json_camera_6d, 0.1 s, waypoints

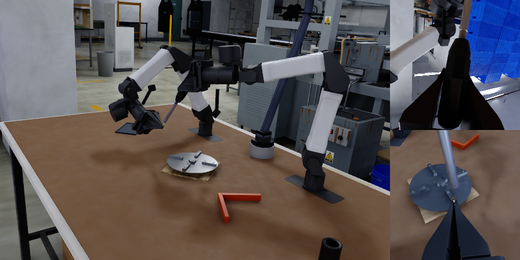R -125 -16 1313, 57 66 -50, -66 1 -75, 1. L -42 -142 1228, -89 -6 44, -45 23 -87, 29. Camera 531, 6 -95 -31
{"right": {"position": [-0.125, -0.016, 1.313], "rotation": [0.487, -0.754, -0.440, -0.664, 0.008, -0.748], "gripper": 0.001}, "left": {"position": [-0.042, -0.142, 1.228], "rotation": [0.048, 0.972, 0.232, -0.446, 0.229, -0.865], "gripper": 0.029}}

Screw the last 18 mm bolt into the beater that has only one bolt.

{"right": {"position": [-0.125, -0.016, 1.313], "rotation": [0.486, -0.754, -0.441, -0.665, 0.008, -0.747], "gripper": 0.000}, "left": {"position": [-0.043, -0.141, 1.229], "rotation": [0.048, 0.972, 0.232, -0.446, 0.229, -0.865], "gripper": 0.019}}
